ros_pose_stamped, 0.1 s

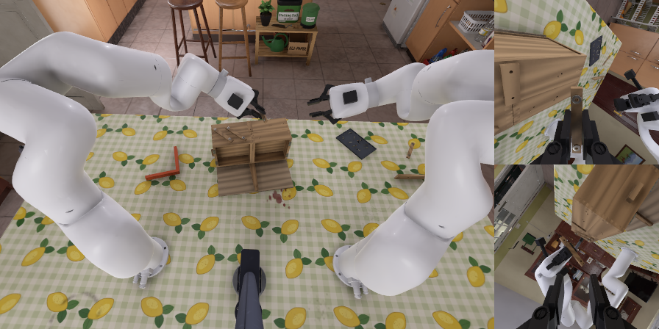R 496 -201 268, 0 94 -35, -80 -21 -56, 30. L 498 -8 243, -2 -79 -61, 36 -57 73, 12. Camera -89 3 796, 55 2 -83, 4 -100 0
right_pose: {position: {x: 0.4959, y: -0.2009, z: 0.2681}, orientation: {x: -0.733, y: 0.371, z: 0.257, w: 0.509}}
right_gripper: {position: 0.0303}
left_pose: {position: {x: 0.4983, y: -0.0078, z: 0.2430}, orientation: {x: 0.882, y: 0.161, z: -0.089, w: 0.433}}
left_gripper: {position: 0.0117}

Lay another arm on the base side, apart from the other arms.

right_pose: {position: {x: 0.4999, y: -0.2503, z: 0.2525}, orientation: {x: -0.773, y: 0.370, z: 0.222, w: 0.466}}
left_pose: {position: {x: 0.4966, y: -0.0189, z: 0.2382}, orientation: {x: 0.938, y: 0.068, z: -0.030, w: 0.339}}
left_gripper: {position: 0.0066}
